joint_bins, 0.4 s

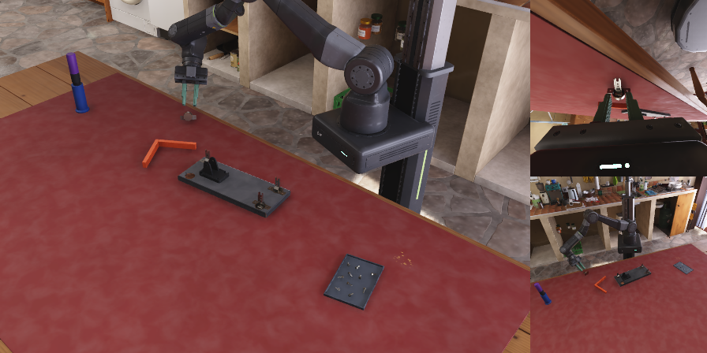R joints 58 69 49 40 86 -135, 454 -452 45, 39 59 -71, -88 46 -10, 25. Torso joints 438. Base. Camera 1079 1170 971, -40 -70 -59, -87 50 0

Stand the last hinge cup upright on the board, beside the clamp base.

128 132 127 133 129 125 47 128 128 128 128
